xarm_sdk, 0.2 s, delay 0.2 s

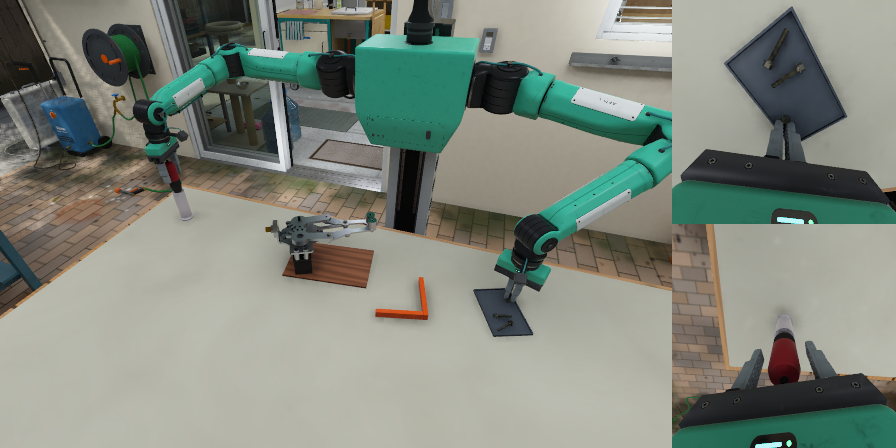R 414 -707 936, 0 1 -100, 97 26 0, 62. L 430 375 780, 0 0 -100, -36 -93 0, 5. Base. Camera 1177 195 1510, -73 -31 -61, -37 93 -3
right.set_servo_cartesian([414.1, -706.9, 936.0, 179.8, -0.5, 105.0])
right.set_gripper_position(477)
left.set_servo_cartesian([429.6, 374.8, 779.5, 179.7, 0.1, -21.1])
left.set_gripper_position(35)
base.move(0.0, 0.0, 0.0)

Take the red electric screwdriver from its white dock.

right.set_servo_cartesian([414.1, -706.9, 928.0, 179.8, -0.5, 105.0])
left.set_servo_cartesian([432.3, 370.2, 779.8, 179.7, 0.1, -21.1])
left.set_gripper_position(0)
